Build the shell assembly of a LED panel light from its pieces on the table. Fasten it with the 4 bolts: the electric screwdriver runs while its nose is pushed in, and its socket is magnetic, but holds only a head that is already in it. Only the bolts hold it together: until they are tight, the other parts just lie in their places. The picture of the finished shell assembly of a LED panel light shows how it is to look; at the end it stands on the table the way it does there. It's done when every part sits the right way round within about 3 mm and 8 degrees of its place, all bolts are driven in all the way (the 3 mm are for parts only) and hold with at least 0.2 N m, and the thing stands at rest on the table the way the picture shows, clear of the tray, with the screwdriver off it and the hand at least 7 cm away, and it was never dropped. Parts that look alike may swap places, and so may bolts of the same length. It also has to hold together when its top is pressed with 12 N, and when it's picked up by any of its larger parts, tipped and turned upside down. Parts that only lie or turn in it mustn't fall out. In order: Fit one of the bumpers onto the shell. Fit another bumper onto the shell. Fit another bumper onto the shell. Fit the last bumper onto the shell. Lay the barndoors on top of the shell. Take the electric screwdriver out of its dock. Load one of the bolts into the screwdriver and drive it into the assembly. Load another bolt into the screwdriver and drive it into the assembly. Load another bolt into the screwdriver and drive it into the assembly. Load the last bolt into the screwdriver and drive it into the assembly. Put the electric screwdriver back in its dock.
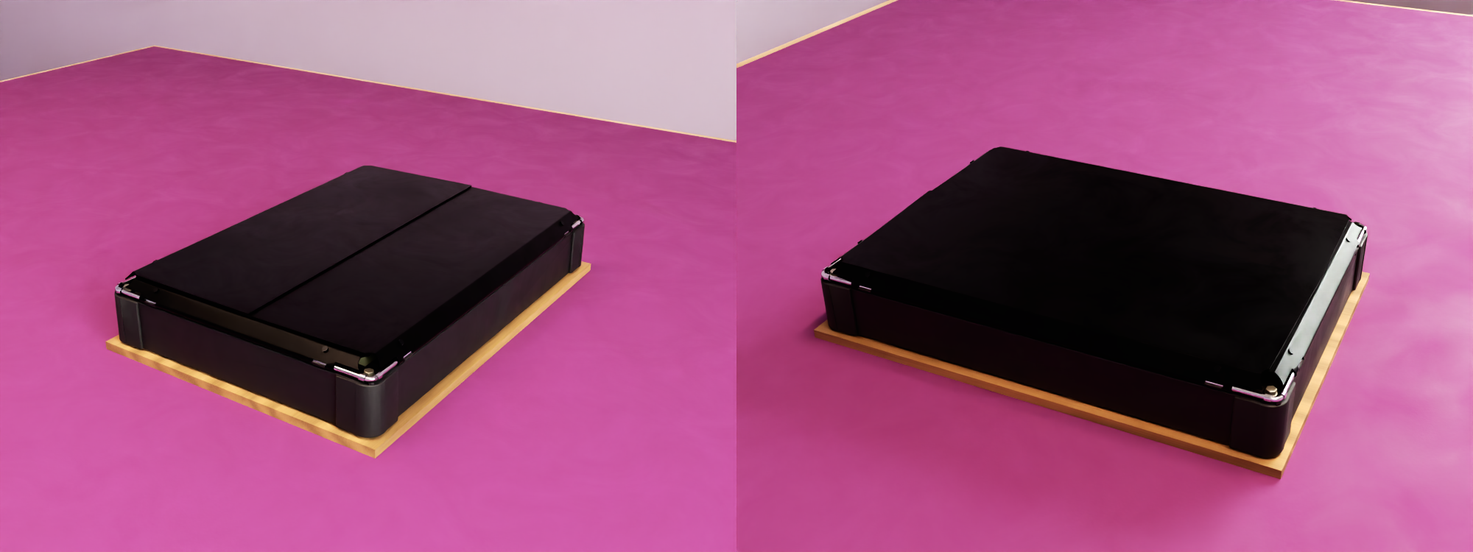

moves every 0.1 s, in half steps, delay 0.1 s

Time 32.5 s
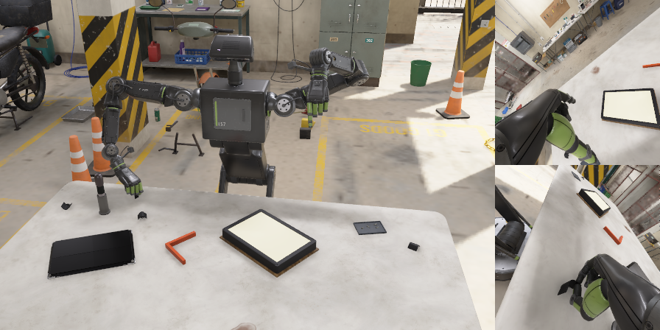C528 R366784706500600500582500443000t518539604i519555606m506544570r490540562l479540556e348678765 L551670650500600500518500598072t515512623i516395624m506457575r490460566l479461560e604651725

Rm500500497r500500497l500500498
Rt500503499i501497499m500500497l500501498
R500498500m500500497r500501498l500501498
R500492500t501503499i501497499l500501498
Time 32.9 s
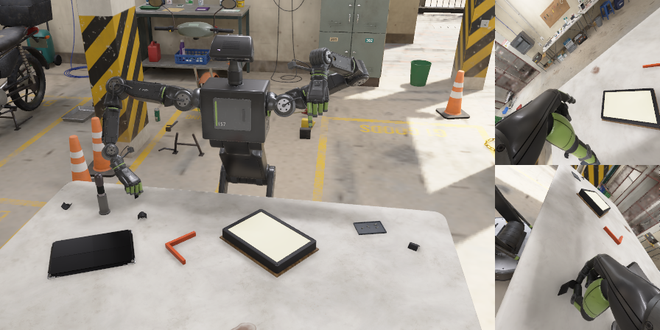C528 R366783706500600500582500443000t518540605i519554606m506544566r490540559l479540553e348678765 L551670650500600500518500598072t515512623i516395624m506457575r490460566l479461560e604651725

R500482500i500497499m500501498r499501498
R501470498l500501499
R502464497t500503499i500496499r500501499
R501462498r500502499
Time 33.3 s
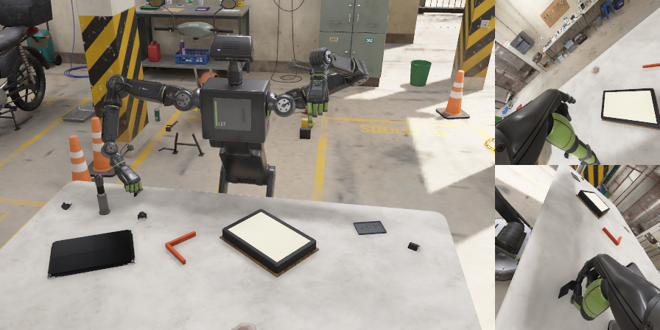C528 R366780706500600500582500443000t518540605i519554607m506545563r490541557l478541551e348676765 L551670650500600500518500598072t515512623i516395624m506457575r490460566l479461560e604651725

R500466500t501504498i501496498
R500478500t501505498
hold
hold
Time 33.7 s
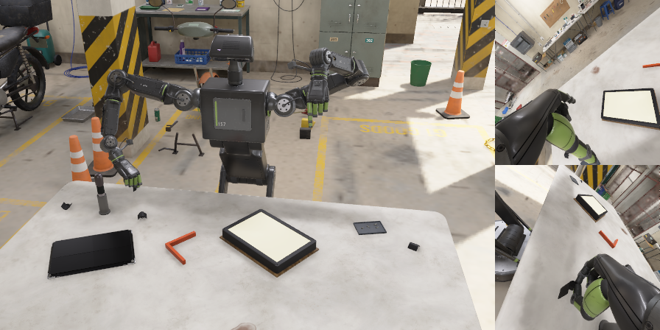C528 R366774706500600500582500443000t518540605i519553607m506545563r490543556l478542551e350671767 L551670650500600500518500598072t515512623i516395624m506457575r490460566l479461560e604651725

hold
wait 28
R501498498t501504498
R510496490500502500500
R522496479498504499500
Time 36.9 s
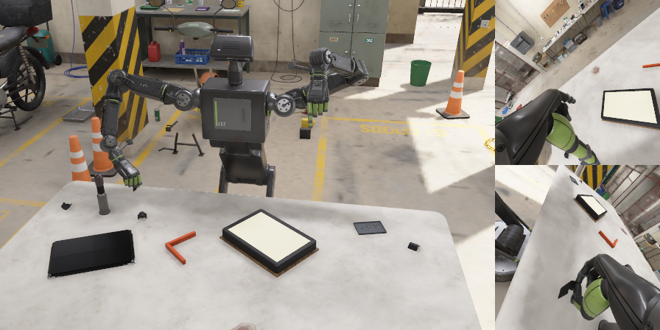C528 R366773706500600500582500443000t518541605i519554607m506545563r490543556l478542551e350671767 L551670650500600500518500598072t515512623i516395624m506457575r490460566l479461560e604651725

R540494462498506499500
R558492447498510499500
R570488434498512499500
R573486429498512499500
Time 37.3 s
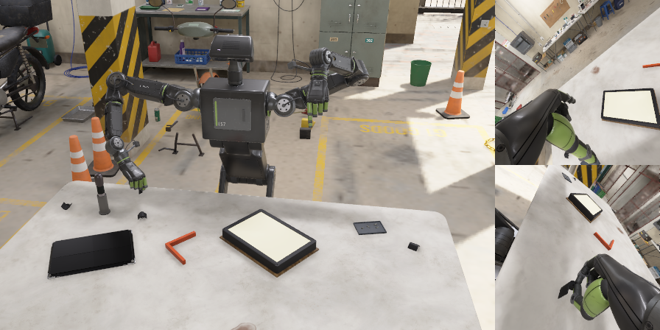C528 R376772697501600499579499438000t518541605i519554607m506545563r490543556l478542551e349674765 L551670650500600500518500598072t515512623i516395624m506457575r490460566l479461560e604651725

R576484428498512499500
R576484431499512497500
R573484431499512497500
R573484429497514498500e508628474
